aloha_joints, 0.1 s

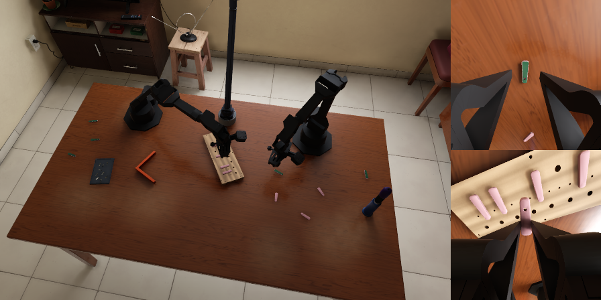R joints 64 40 56 9 79 -42, 274 44 89, -10 15 -98, -97 -25 6, 12. L joints 38 -6 127 0 59 -77, 286 294 75, 0 -1 -100, -91 42 -1, 34. Camera 1114 200 1395, -54 -10 -83, -18 98 -1
[0.660, -0.105, 2.216, 0.002, 1.024, -1.350, 0.52, 1.121, 0.697, 0.977, 0.157, 1.373, -0.727, 0.18]

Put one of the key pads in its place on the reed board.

[0.660, -0.105, 2.216, 0.002, 1.024, -1.350, 0.52, 1.115, 0.760, 0.895, 0.181, 1.382, -0.930, 0.03]
